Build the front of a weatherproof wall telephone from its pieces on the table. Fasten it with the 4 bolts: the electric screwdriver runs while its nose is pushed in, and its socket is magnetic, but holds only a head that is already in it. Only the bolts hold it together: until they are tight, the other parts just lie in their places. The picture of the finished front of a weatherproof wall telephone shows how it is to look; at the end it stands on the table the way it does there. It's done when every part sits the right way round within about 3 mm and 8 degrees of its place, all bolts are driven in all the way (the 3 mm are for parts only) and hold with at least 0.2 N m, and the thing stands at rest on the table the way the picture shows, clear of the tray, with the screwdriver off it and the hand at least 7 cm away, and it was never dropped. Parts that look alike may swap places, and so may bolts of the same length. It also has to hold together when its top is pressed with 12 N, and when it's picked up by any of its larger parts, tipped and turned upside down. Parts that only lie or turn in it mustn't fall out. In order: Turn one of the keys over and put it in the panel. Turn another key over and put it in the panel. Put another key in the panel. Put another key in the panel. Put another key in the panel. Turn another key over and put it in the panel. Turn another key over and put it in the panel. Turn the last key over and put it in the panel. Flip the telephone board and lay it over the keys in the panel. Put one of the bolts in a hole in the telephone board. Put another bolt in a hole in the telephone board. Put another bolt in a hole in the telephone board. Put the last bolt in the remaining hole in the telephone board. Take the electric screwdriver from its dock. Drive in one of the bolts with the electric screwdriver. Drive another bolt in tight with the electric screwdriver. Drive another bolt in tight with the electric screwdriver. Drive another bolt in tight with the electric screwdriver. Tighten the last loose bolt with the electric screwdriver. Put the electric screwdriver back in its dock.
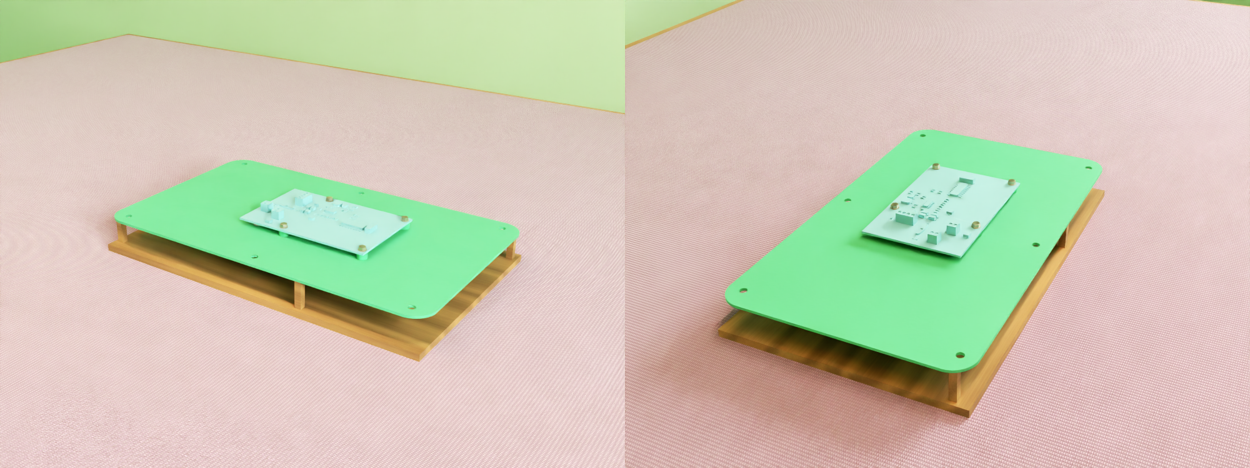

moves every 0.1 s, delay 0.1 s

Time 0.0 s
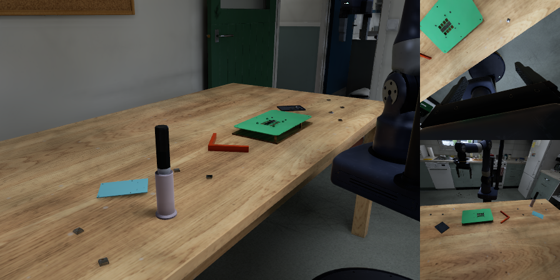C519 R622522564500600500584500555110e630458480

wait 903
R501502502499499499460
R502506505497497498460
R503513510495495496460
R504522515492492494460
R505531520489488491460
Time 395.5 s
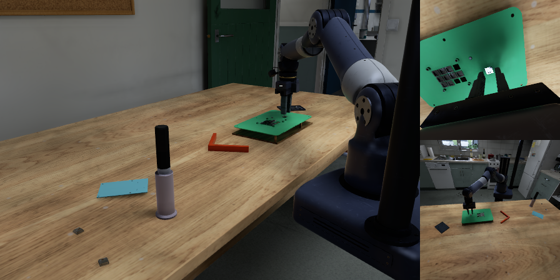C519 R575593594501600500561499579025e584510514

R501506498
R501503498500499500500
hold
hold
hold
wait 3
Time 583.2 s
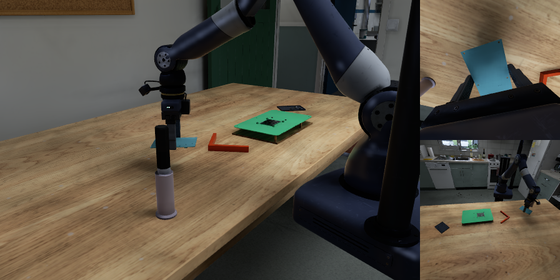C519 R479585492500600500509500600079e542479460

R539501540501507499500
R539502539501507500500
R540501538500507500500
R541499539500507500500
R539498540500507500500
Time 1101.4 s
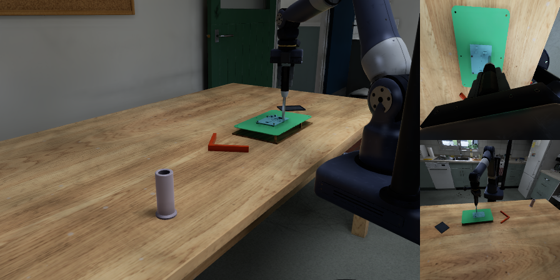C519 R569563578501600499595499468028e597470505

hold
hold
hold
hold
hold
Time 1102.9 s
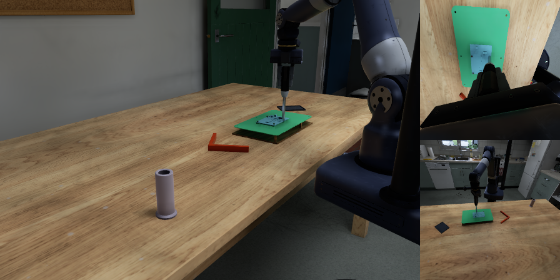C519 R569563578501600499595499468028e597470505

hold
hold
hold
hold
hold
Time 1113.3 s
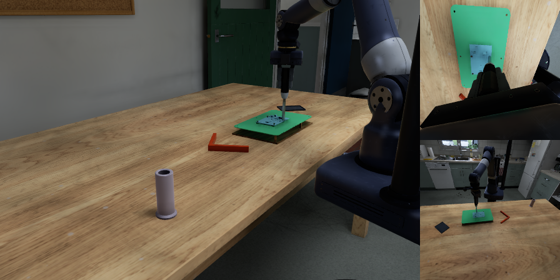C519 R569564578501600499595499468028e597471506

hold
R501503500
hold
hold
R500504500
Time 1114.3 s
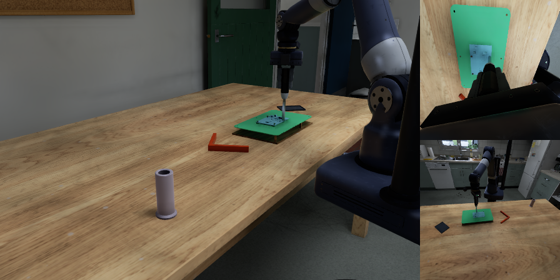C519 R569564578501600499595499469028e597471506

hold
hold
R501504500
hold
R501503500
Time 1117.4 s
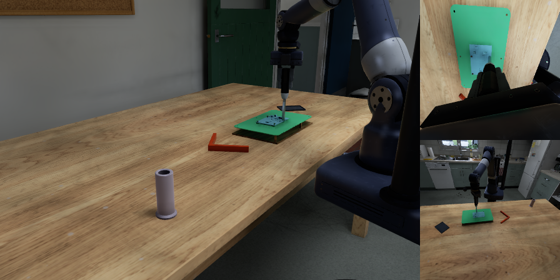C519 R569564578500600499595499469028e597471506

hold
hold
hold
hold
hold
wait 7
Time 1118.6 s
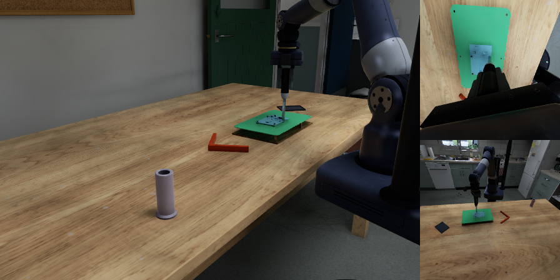C519 R569564578500600499595499469028e597471506

hold
hold
hold
hold
hold
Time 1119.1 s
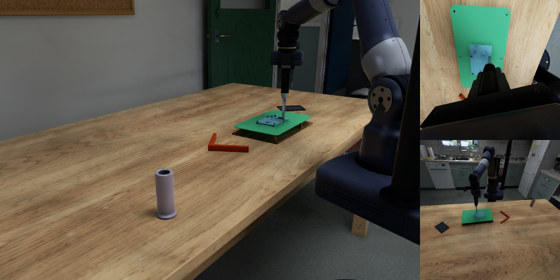C519 R569564578500600499595499469028e597471506

hold
hold
hold
hold
hold
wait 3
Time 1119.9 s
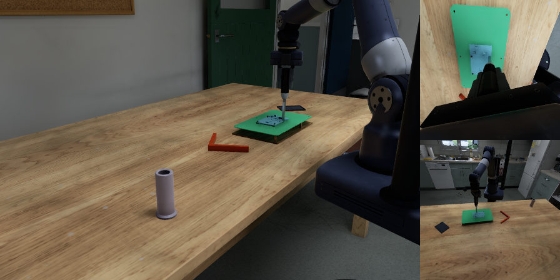C519 R569564578500600499595499469028e597471506

hold
hold
hold
hold
hold
hold
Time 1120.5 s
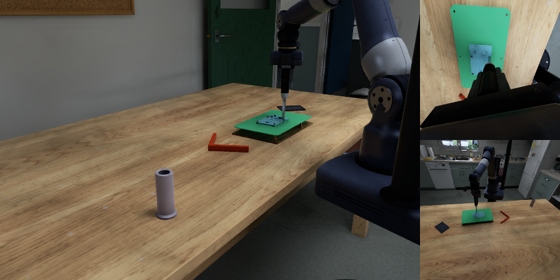C519 R569564578500600499595499469028e597471506

hold
hold
hold
hold
hold
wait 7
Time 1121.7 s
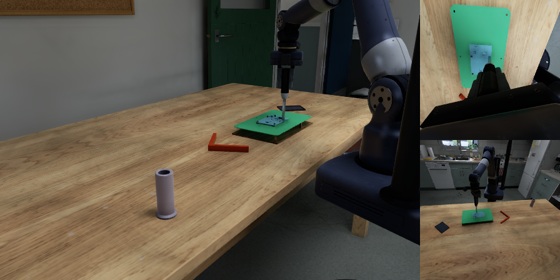C519 R569564578500600499595499469028e597471506

hold
hold
hold
hold
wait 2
R500501500
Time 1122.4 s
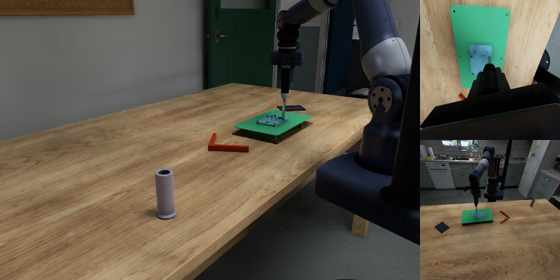C519 R569564578500600499595499469028e597471506

R500498500
R500496500
R501495500
R501492500
R501490500
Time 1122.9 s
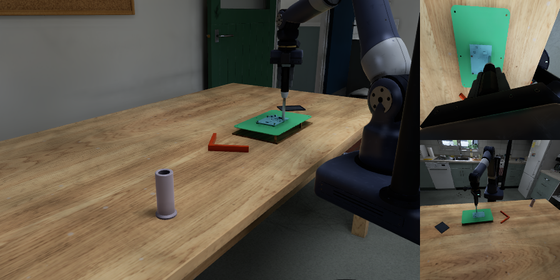C519 R569563578501600499595499469028e597471506

R500491499
R499492500501500500500
R495492503
R491491508
R487492512
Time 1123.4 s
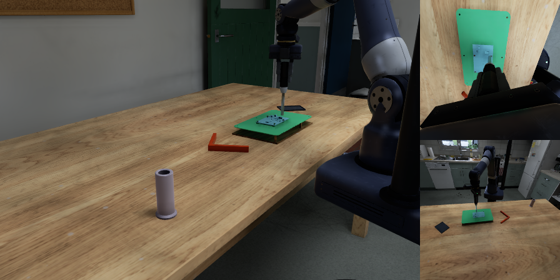C519 R567558580501600500595499468028e596471505

R483495515
R481497516
R482499516
R486499513
R491499509
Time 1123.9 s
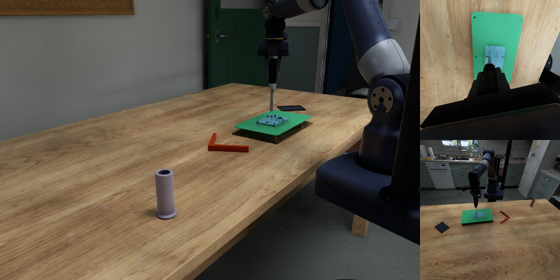C519 R558557588501600500595499468028e591477513

R496499504
hold
hold
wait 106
R501499499500500501500
R502500498500500502500
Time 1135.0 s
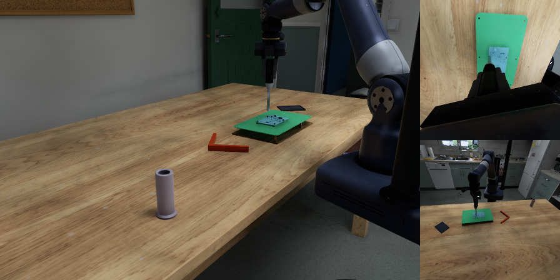C519 R557557590501600500595500468028e590478514

R503502497501500503500
R504503495502500503500
R504502494502500504500
R505502494502500504500
R505502495502500503500
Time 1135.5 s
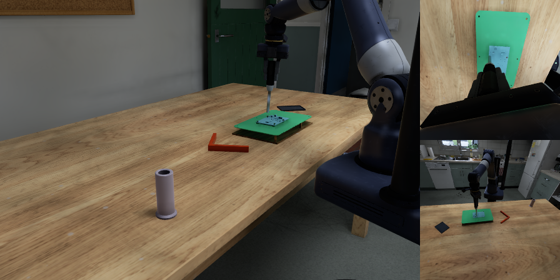C519 R558559588495600502595505469028e593476512

R504502496502500503500
R503501497
R502500497501500502500
R501501498
R501501499
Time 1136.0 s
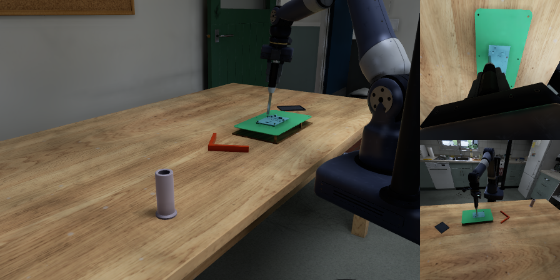C519 R559561586490599506594511469028e595473509

R501501500
hold
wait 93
R501499499
R500500499
R500501499
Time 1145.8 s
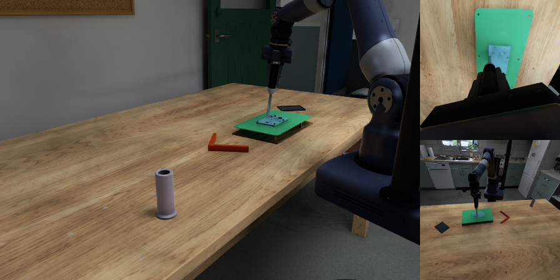C519 R559561586490599506594511469028e595473509

R501501500
R501501500
hold
R500500499
R501498499
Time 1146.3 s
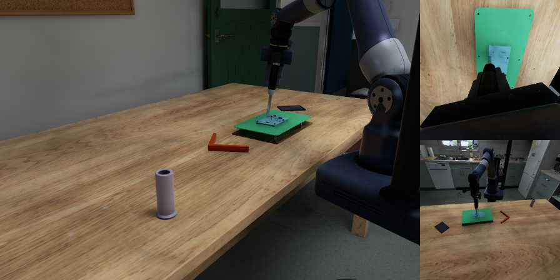C519 R559562586490599506594511469028e595474510

hold
hold
hold
hold
hold
hold
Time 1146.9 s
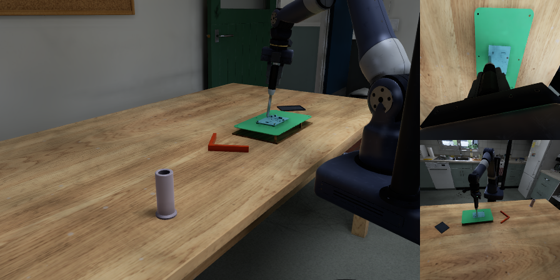C519 R559562586490599506594511469028e595473509

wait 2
R500499499
hold
R500500500
hold
R501499500
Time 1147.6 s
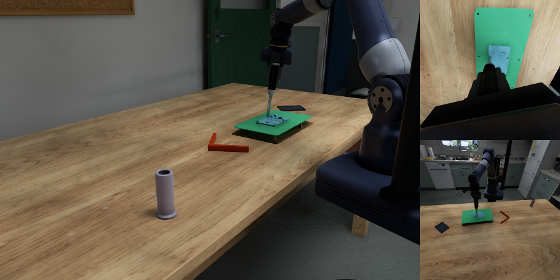C519 R559563586491599505594511469028e595474510

R502499500
R502499499
R501500498
R500499498
hold
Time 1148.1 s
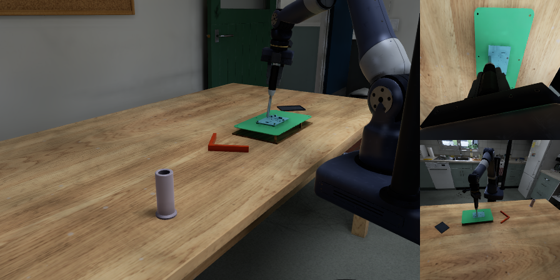C519 R560563586490599506594511469028e595473509

R499499499
R499499500
R499499501
R500499501
R501499501
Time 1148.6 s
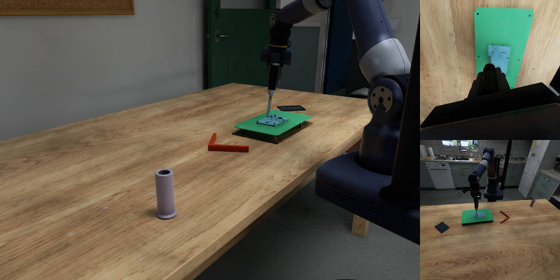C519 R559563586491599505594510469028e594474510

R502499500
hold
R500499499
R500499499
hold
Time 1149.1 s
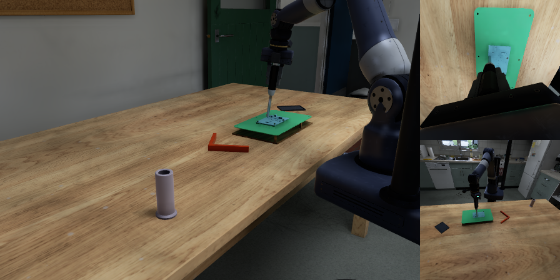C519 R559563586491599505594511469028e595474510

hold
hold
hold
hold
hold
R499499500500500499500
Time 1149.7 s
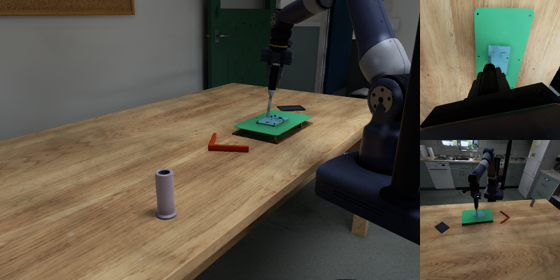C519 R559563586490599505594511469028e595474510

R496499502498500497500
R494499503497500495500
R494499503497500495500
R495499502498500496500
R497499502499500498500
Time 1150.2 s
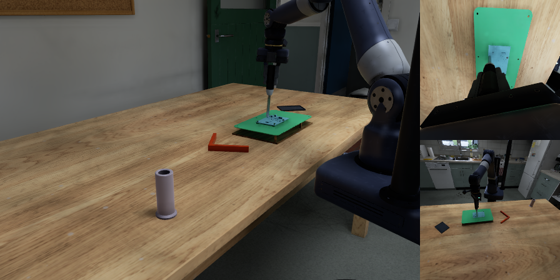C519 R557563588497600501595503468028e591477513

R498499501499500499500
hold
hold
hold
hold
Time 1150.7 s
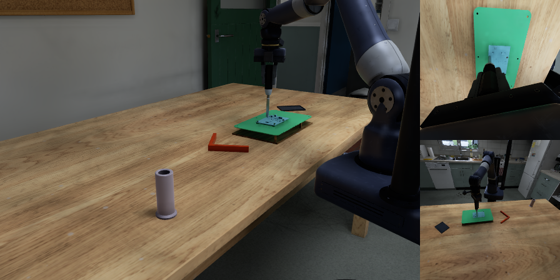C519 R556563588500600499595499468028e590479515

hold
hold
hold
hold
hold
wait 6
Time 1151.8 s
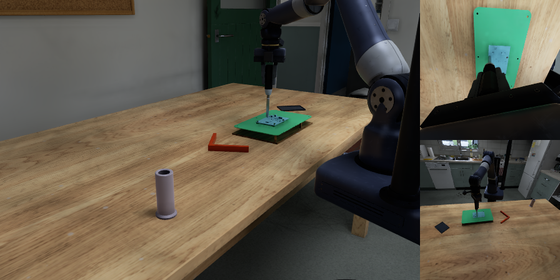C519 R556563588500600499595499468028e590479515

hold
hold
hold
hold
hold
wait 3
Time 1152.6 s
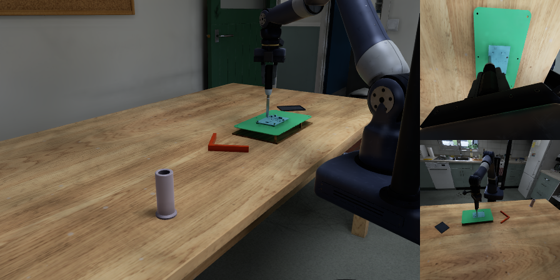C519 R556563588500600499595499468028e590479515

hold
hold
hold
hold
hold
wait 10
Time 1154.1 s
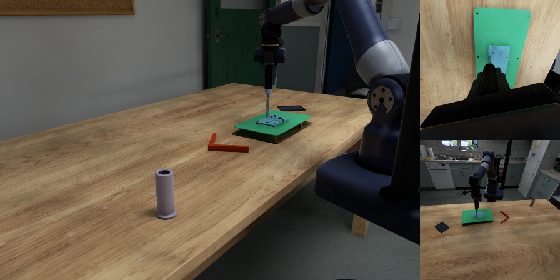C519 R556563588500600499595499468028e590479515

hold
hold
hold
hold
hold
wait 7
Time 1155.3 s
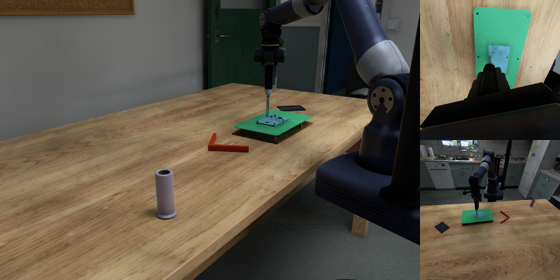C519 R556563588500600499595499468028e590479515

hold
hold
hold
hold
hold
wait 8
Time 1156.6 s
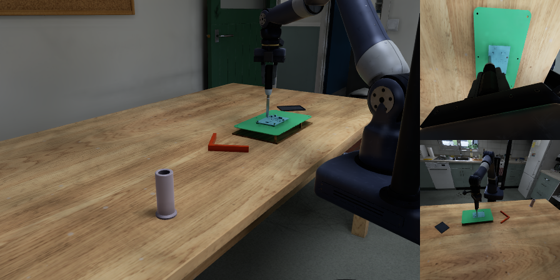C519 R556563588500600499595499468028e590479515

hold
hold
hold
hold
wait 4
R500500499
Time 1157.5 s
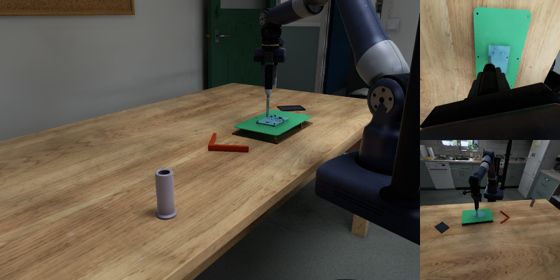C519 R556563588500600499595499468028e590479515

R500502499
hold
R501503500
hold
R500503500
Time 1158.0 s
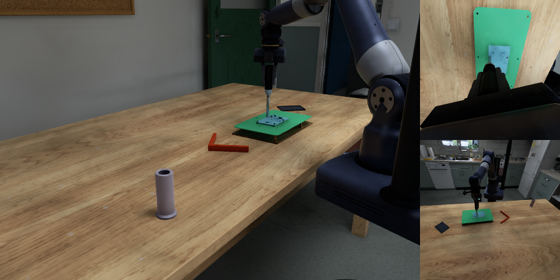C519 R556563588500600500595500468028e590479515

hold
R500503499
hold
hold
R500503500
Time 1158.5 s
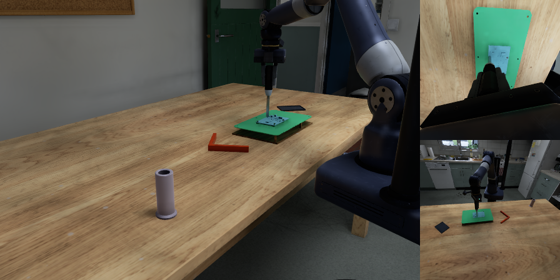C519 R556563588500600500595500468028e590479515

hold
hold
R500503499
hold
R500503500
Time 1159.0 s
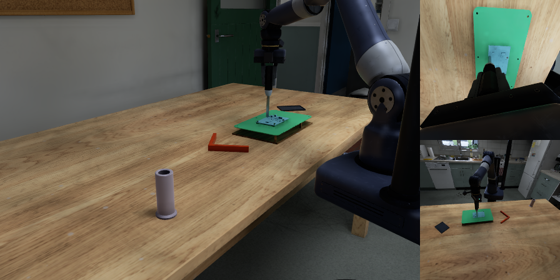C519 R556563588500600500595499468028e590479515

hold
hold
hold
hold
hold
